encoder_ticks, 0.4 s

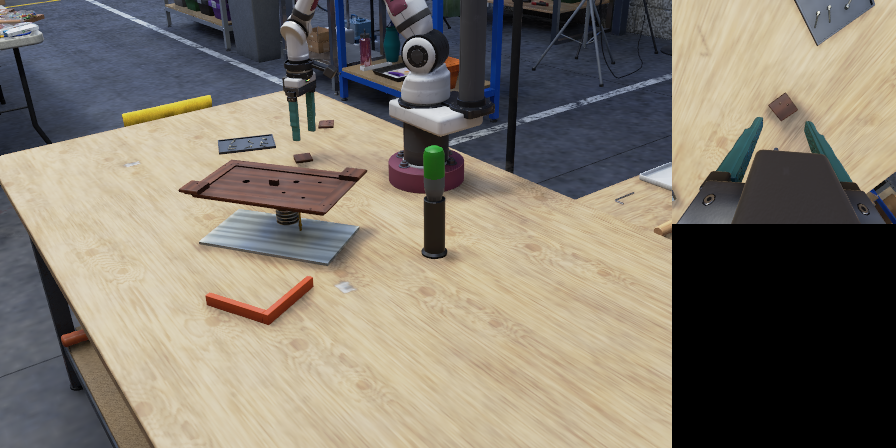R joints 61 25 126 -8 34 -9, 155 -278 77, 1 0 -100, -88 -48 -1, 61. Camera 957 1205 667, -45 -77 -45, -84 53 -6
2744,2333,3479,1955,2430,1943,61

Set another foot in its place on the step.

2742,2356,3473,1960,2411,1807,57
